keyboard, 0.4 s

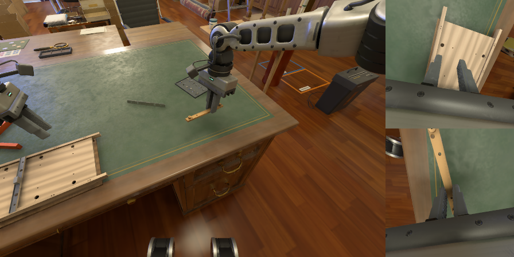R 62 363 396, -9 99 -12, -62 4 79, 12. L -402 333 275, 28 96 -3, 50 -17 -85, 29. Base. Head 0 50. Camera 461, 0 77 64, 100 0 0

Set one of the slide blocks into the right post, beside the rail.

R> a18 r12 s17 k11 e9 j6 x12 L> d35 r11 w2 k2 q5 l11
